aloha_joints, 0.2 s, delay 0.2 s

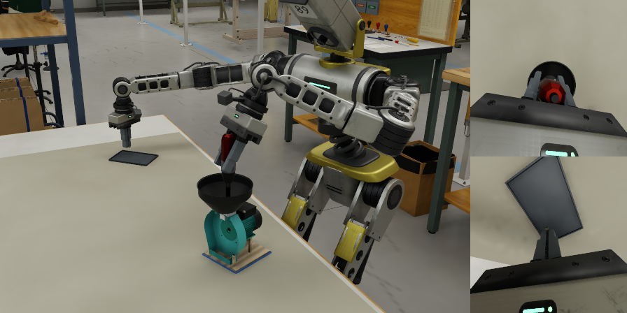R joints 38 73 -33 52 75 -87 48, 369 -651 45, -1 0 -100, 97 25 -1, 3. L joints 89 30 -68 90 69 -89 40, 570 111 268, 47 -13 -87, -27 -96 0, 30. Torso joints 351. Base. Camera 1278 920 724, -62 -68 -38, -74 67 1
[1.552, 0.530, -1.195, 1.563, 1.208, -1.556, 0.697, 0.27, 0.661, 1.266, -0.575, 0.910, 1.315, -1.511, 0.840, 0.02, 0.351, 0.000, 0.000, 0.000]

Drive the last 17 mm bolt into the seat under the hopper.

[1.544, 0.531, -1.199, 1.563, 1.204, -1.550, 0.697, 0.00, 0.664, 1.264, -0.575, 0.908, 1.313, -1.513, 0.839, 0.05, 0.351, 0.000, 0.000, 0.000]
